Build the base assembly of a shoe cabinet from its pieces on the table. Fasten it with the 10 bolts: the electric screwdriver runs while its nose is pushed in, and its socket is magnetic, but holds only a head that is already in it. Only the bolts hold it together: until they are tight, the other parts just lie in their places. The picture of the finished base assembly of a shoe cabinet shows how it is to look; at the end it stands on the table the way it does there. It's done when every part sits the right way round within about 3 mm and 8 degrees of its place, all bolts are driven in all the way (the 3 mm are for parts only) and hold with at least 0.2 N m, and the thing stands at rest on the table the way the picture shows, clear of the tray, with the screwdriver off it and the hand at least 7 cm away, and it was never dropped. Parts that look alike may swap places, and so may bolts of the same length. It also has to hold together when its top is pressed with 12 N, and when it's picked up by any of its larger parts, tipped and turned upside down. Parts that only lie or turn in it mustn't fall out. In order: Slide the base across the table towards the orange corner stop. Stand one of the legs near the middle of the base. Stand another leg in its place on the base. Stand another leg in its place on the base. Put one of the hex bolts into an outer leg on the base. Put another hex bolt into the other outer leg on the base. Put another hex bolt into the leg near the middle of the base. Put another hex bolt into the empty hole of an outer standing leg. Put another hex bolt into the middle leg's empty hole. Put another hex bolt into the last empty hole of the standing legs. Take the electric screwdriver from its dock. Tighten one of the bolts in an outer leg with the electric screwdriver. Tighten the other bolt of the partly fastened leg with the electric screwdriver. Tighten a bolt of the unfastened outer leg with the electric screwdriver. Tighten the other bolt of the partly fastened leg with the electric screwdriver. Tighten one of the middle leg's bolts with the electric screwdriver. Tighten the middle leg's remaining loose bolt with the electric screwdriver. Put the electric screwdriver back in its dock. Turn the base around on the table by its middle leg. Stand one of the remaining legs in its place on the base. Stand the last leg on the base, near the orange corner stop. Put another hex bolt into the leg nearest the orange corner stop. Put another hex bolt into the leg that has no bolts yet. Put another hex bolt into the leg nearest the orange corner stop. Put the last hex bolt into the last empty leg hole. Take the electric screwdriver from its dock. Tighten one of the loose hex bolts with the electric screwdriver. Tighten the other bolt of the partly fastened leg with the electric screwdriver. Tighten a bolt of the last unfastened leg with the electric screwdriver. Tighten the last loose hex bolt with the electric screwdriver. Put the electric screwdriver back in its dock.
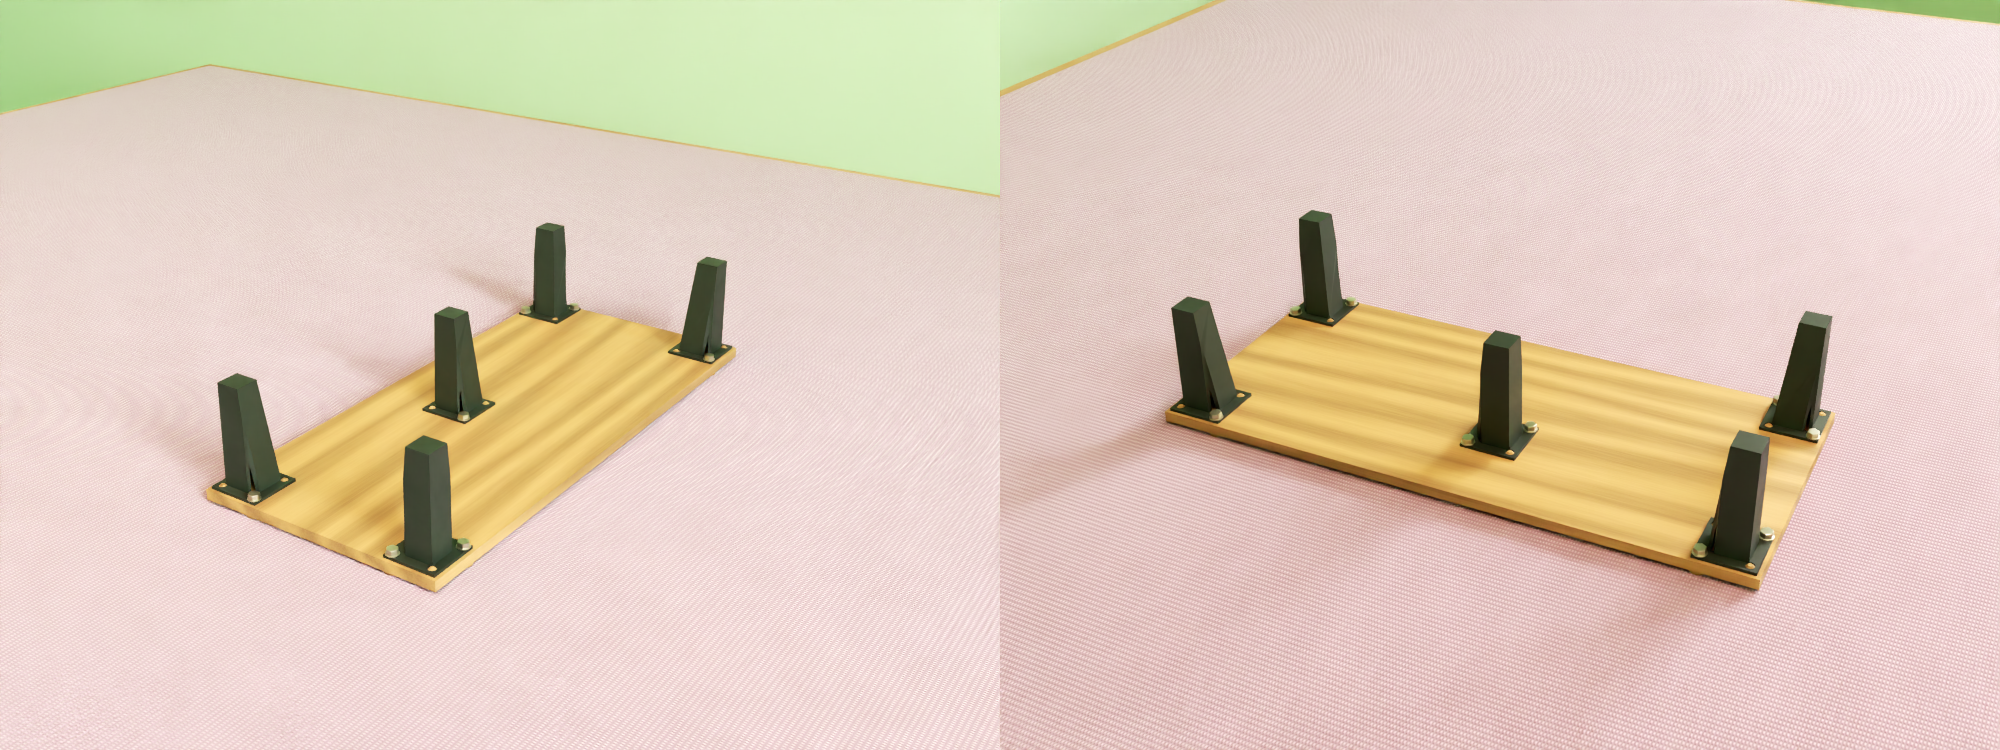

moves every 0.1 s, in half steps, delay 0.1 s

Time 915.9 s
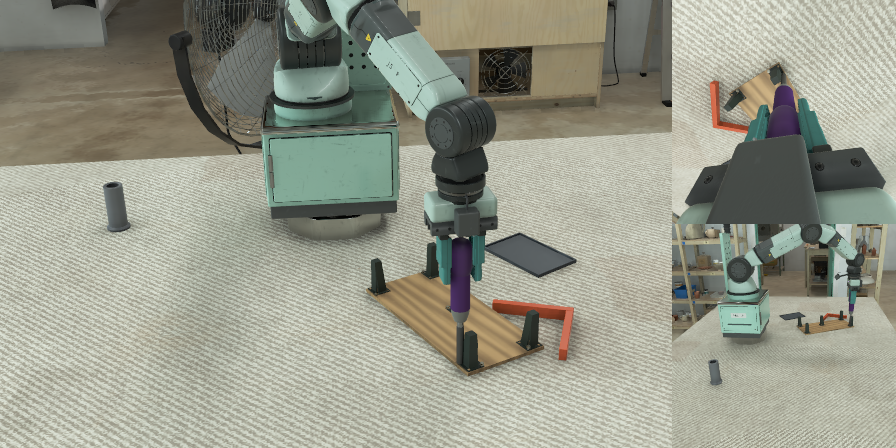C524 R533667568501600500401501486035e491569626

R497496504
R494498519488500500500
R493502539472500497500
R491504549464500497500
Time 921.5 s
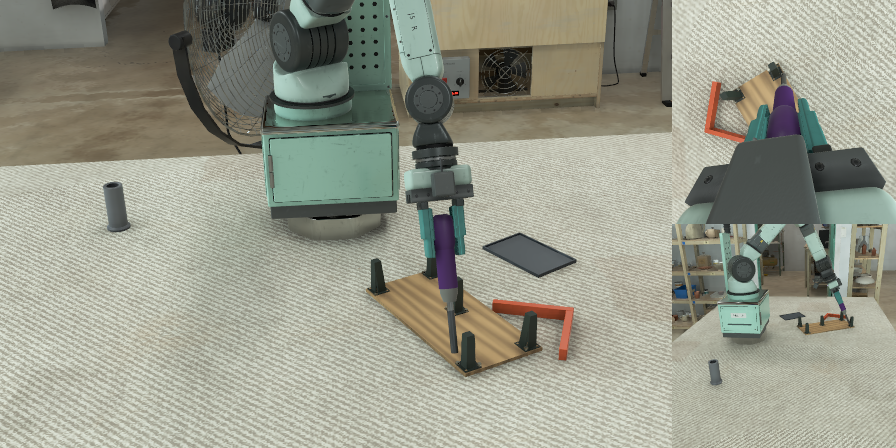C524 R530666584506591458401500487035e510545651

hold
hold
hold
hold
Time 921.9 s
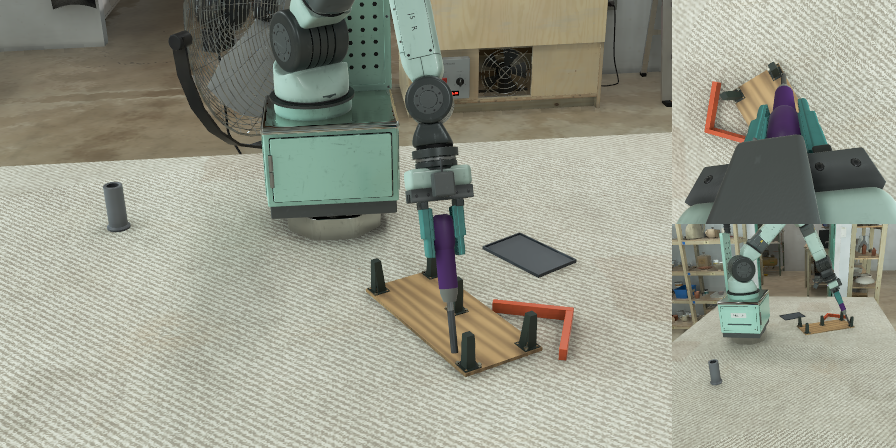C524 R530666584506591458401500487035e510545651

hold
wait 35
R500496500
R498488502
R495476505
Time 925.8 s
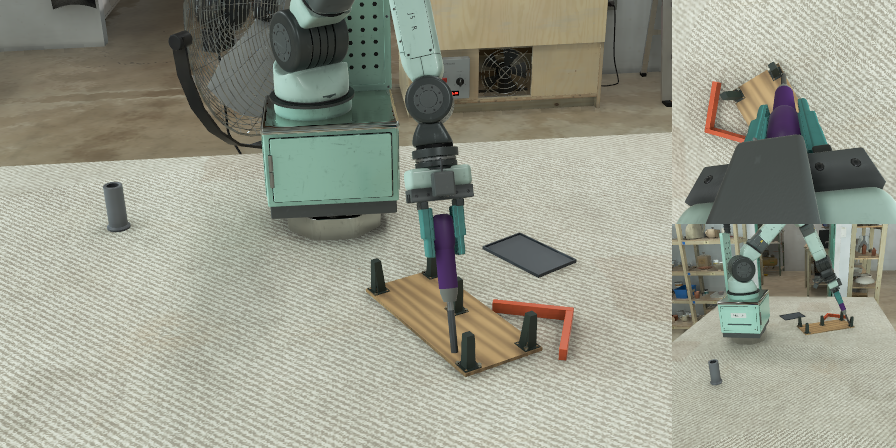C524 R530666584506591458401500487035e510545651

R492454509
R496436509
R520432500502500502500
R547438487506500503500
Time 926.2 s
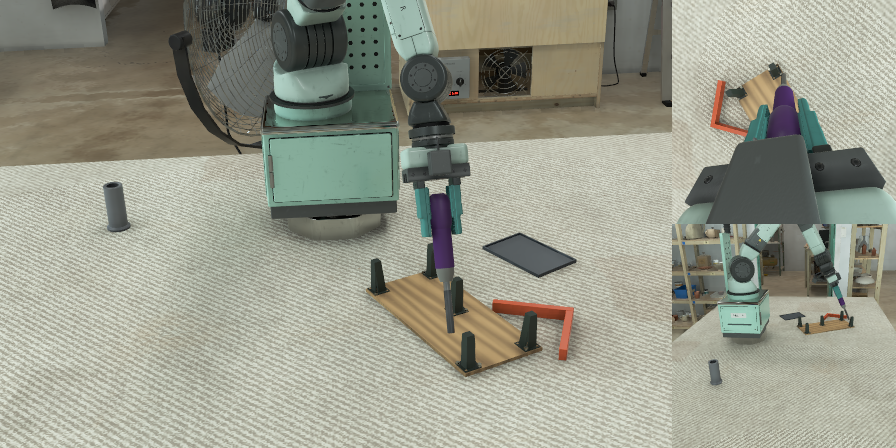C524 R529656586505591458401500487035e503540654

R569452468511500504500
R572468451517500505500
R561486434526500505500
R538502426530500504500
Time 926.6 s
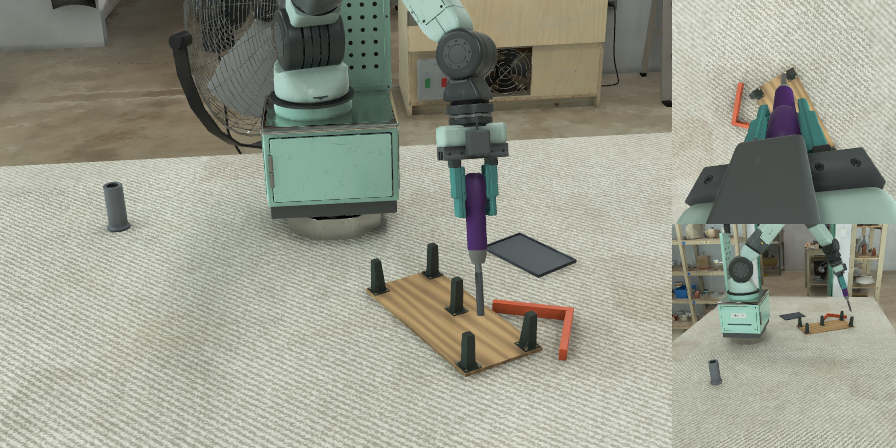C524 R542648579502595468401497487035e498542649

R516516428534500502500
R501524441535500500500
R489534461531500500500
R486542479520500500500
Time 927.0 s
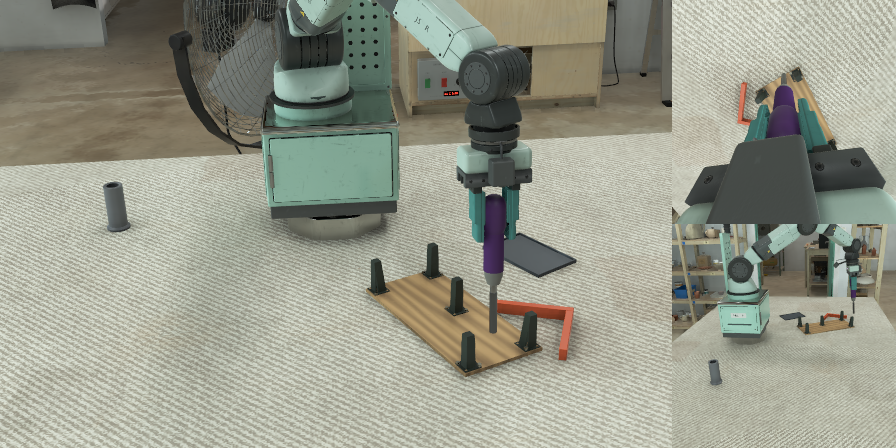C524 R545651566501600492401500486035e498561632

R483546491510500500500
R484544499504500501500e489528484
R489530502
R494518501
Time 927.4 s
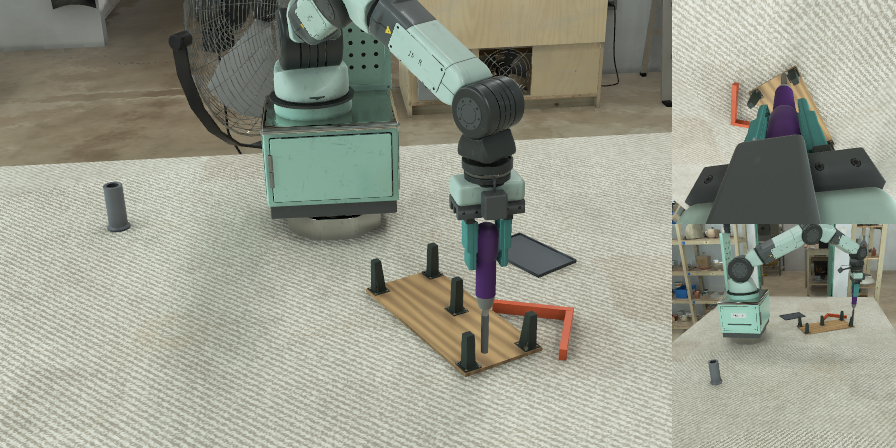C524 R542661564500600500401500486035e497571626

hold
hold
R500498500
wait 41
R498502502
R495506503
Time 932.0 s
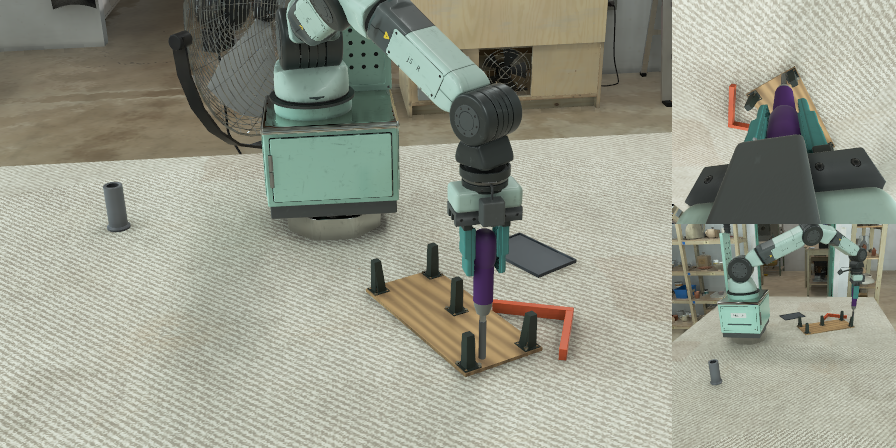C524 R541662564501600499401500486035e496572625

R493508503
R496506501
R500506500
R502506500
